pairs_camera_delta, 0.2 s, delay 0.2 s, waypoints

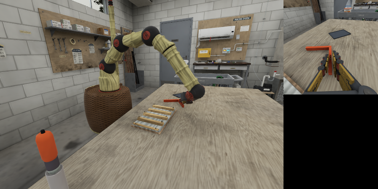R 309 47 971, 2 23 97, 100 -3 -2, 12. Base. Camera 1141, -3 -95 -29

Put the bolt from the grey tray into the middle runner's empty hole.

position x=+0 y=+4 z=+2 rotation rx=-0.1 ry=+0.6 rz=-0.1 grip=-6 | base forward=+0 left=-1 turn_left=+0.0
